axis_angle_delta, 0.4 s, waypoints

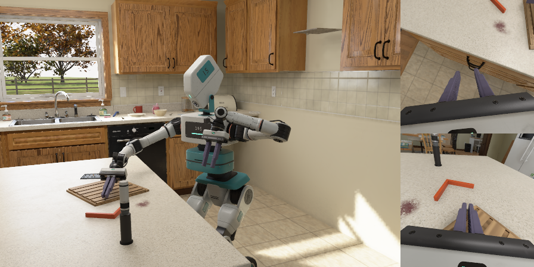R 754 -92 42, 76 47 -45, 53 -85 0, 6. L 419 268 171, 42 0 -91, 0 -100 0, 40. Base. Camera 1758 1255 594, -78 -60 -16, -61 79 -1

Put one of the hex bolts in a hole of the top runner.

right position: -0.5 -0.2 -0.4; rotation: 0.51 -0.86 -0.01 8.9; gripper: 0.0
left position: 0.0 0.0 0.0
base: 0.0 0.0 0.0
